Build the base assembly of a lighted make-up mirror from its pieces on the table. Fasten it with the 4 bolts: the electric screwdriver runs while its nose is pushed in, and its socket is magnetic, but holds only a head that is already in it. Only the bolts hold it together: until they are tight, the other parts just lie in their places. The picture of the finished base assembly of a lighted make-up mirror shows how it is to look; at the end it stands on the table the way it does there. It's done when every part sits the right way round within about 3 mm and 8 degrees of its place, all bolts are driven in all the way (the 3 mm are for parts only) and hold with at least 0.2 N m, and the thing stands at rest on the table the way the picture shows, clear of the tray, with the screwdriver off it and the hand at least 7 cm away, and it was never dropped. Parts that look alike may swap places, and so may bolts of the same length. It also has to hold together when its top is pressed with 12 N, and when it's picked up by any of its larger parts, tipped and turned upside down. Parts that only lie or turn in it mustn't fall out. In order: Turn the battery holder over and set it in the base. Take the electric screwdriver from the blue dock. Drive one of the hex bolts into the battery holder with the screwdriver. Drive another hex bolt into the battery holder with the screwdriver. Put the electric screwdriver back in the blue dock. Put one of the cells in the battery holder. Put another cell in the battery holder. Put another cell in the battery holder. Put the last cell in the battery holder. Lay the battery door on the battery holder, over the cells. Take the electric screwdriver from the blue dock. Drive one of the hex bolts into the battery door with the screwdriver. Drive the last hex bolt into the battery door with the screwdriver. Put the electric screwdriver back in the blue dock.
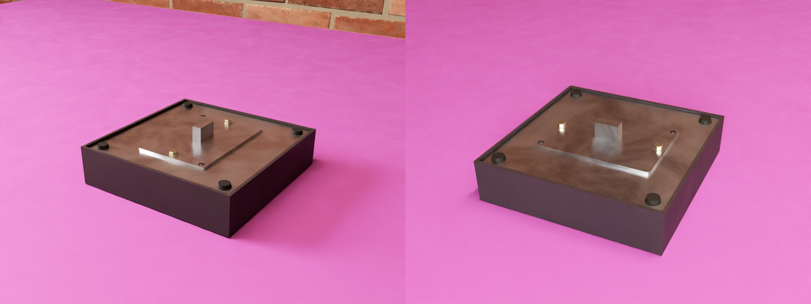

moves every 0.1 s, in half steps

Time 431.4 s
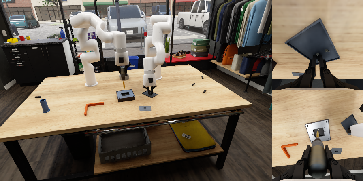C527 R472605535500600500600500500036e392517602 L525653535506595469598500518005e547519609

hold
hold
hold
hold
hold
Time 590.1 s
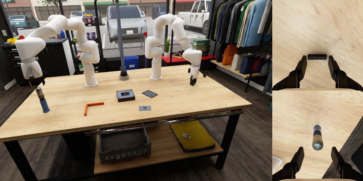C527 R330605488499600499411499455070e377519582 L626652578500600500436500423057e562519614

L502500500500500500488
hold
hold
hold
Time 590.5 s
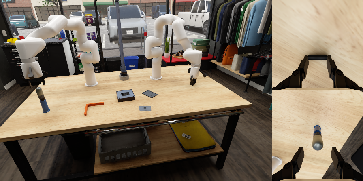C527 R330605488499600499411499455070e377519582 L627652578500600500436500423048e562519614

hold
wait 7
L500492502
L500474502
L502460502
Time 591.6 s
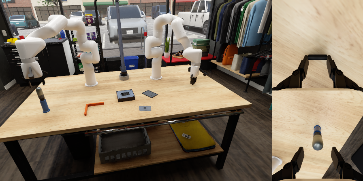C527 R330605488499600499411499455070e377519582 L627649579500600500436500423048e561519617

L502460500
L502470498
L502486498
hold
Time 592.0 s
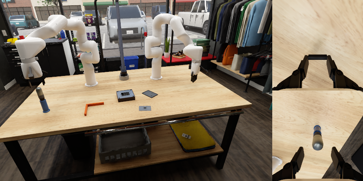C527 R330605488499600499411499455070e377519582 L627644579500600500436500423048e559517623

hold
L500500500
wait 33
L498498500
L487490495500506500500
L471480489500514502500
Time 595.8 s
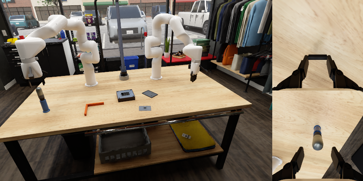C527 R330605488499600499411499455070e377519582 L625642578500600500434500425048e558517624

L452470479500524502500
L435464473498532502500
L419466469498536502500
L411472468500536504500
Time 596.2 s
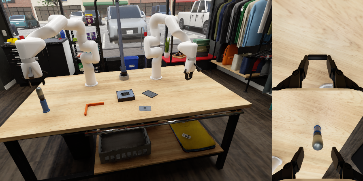C527 R330605488499600499411499455070e377519582 L610635572499600499418498443048e552517636

L407480464500538504500
L409490466500538504500
L407494466500538504500
L407494466500536504500
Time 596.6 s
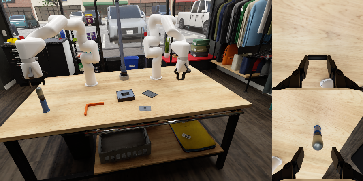C527 R330605488499600499411499455070e377519582 L590633564497600500405497469048e549518645

L403496465500536504500
L403496467500538504500e513504513
L409498470500538504500
L407500470500538504500
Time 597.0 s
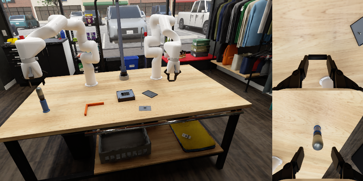C527 R330605488499600499411499455070e377519582 L569632557495600501400495498048e551519647

L407500470500536504500
L405496465500536504500
L403496465500538504500
L403496467500538504500
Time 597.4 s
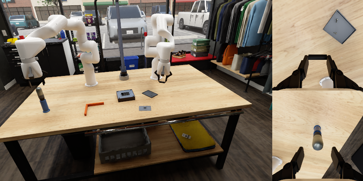C527 R330605488499600499411499455070e377519582 L548631550493600503404493526048e552518641

L405500469502536504500
L407502470502536504500
L408502474500536504500
L404502473500538504500
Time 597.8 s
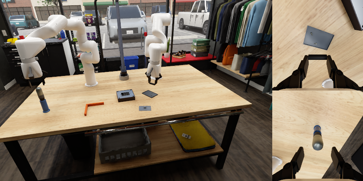C527 R330605488499600499411499455070e377519582 L527632544492600506415490552048e550516631

L404506475502538504500
L404508477502536502500
L402506479502538502500
L406502480502536502500
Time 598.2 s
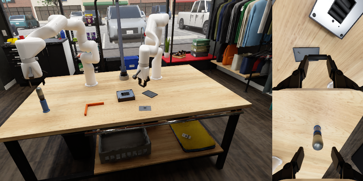C527 R330605488499600499411499455070e377519582 L506633539493599510433488574048e544517619

L406504478502536502500
L408506478502538502500
L410512478502538502500
L404516477502536502500
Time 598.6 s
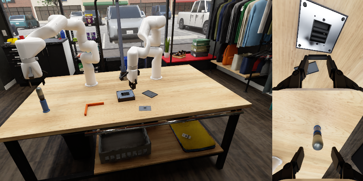C527 R330605488499600499411499455070e377519582 L486635534495599514457485589048e536521607

L409524482502534502500
L420524481502532502500
L443520486500524502500
L461514488500516502500
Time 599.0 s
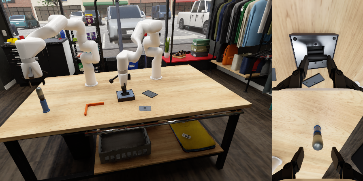C527 R330605488499600499411499455070e377519582 L470640530497599516477484596048e528527596

L483506492
R500500500 L494502499500502500500
hold
hold
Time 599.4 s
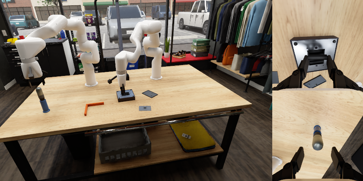C527 R330605488499600499411499455070e377519582 L469640530497599516479484597048e526528595

hold
hold
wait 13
L500504500
L502512498
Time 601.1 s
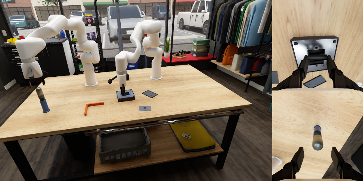C527 R330605488499600499411499455070e377519582 L469641529497599516479484596048e526528595

L502518498
hold
hold
hold
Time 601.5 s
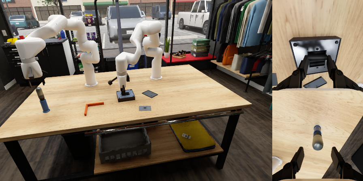C527 R330605488499600499411499455070e377519582 L469643529497599516479484596048e526529594

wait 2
L500502500
L500504500
L500508502
L500510500
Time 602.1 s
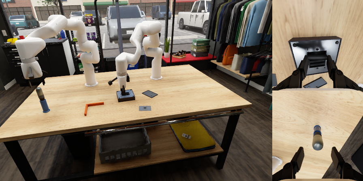C527 R330605488499600499411499455070e377519582 L469643529497599516479484596048e526529593

L500510498
L500506498496500500500
L498504498490500499500
L498506500482500498500
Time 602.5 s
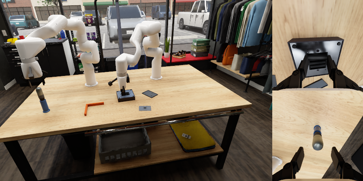C527 R330605488499600499411499455070e377519582 L469645529498599513479487597048e525529594

L500506500478500496500
L500506500482500496500
L500508500
L500510498496500500500
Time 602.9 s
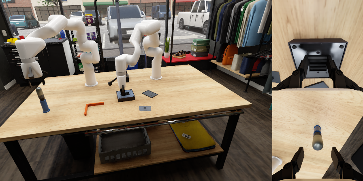C527 R330605488499600499411499455070e377519582 L469647530500600501479499598048e525528597

L500512500
L500496498500500500500
hold
hold
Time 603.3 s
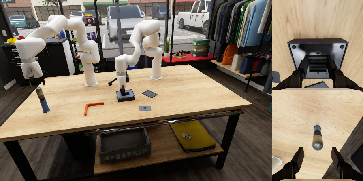C527 R330605488499600499411499455070e377519582 L469647530500600501479499598048e525528597

hold
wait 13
L500498498500500500514
L500498498500500500505
hold
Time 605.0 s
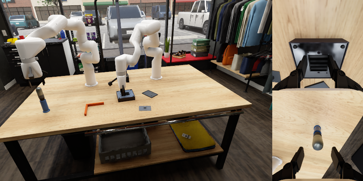C527 R330605488499600499411499455070e377519582 L469647529500600500479500598053e525528597

hold
hold
hold
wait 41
L500494500
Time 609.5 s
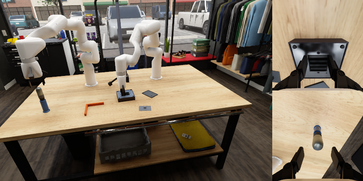C527 R330605488499600499411499455070e377519582 L469647530500600501479500598053e525528597

L498476500
L500460498
L511454489500502500500
L531456477500504500493
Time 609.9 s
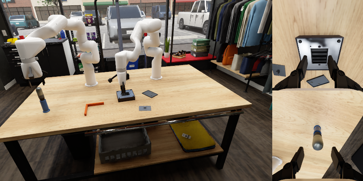C527 R330605488499600499411499455070e377519582 L470639528500600500480500598053e527525600

L547458457500508500500
L563468440500510500471
L574488430500510500500
L575502426502510500500
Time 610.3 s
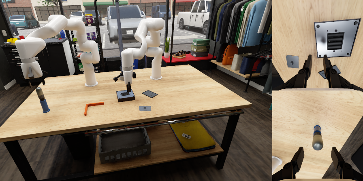C527 R330605488499600499411499455070e377519582 L485633515500600500488500599026e531525599

L573512423502510498500
L569516425500510500500
L568522427500512500500
L570526429498510500500
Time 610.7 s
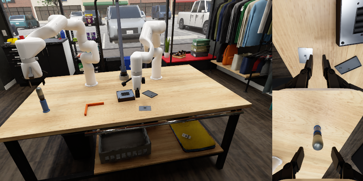C527 R331605488499600499411499455070e377519582 L500637498501600501496499600024e533530589

L559534440498510500500
L552536449500508500500
L538530464500506500500
L521518474
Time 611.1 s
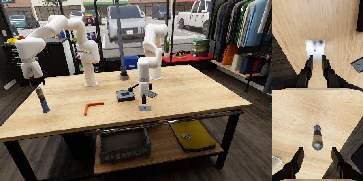C527 R330605488499600499411499455070e377519582 L510644489500600501501499600024e535535581

L507510491498502500500
hold
hold
hold
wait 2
